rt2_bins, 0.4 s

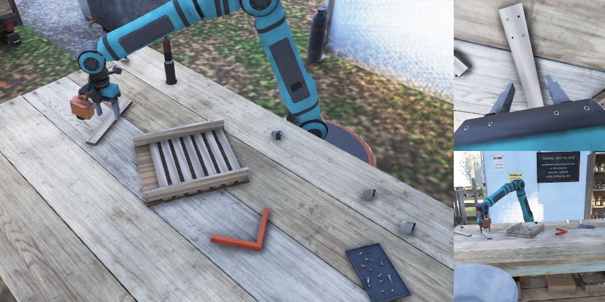R 656 -452 39, 0 0 -100, -43 90 1, 62. Base. Camera 1161 638 889, -52 -52 -68, -70 72 -1

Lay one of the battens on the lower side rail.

0 128 128 116 128 128 128 111 128 128 128
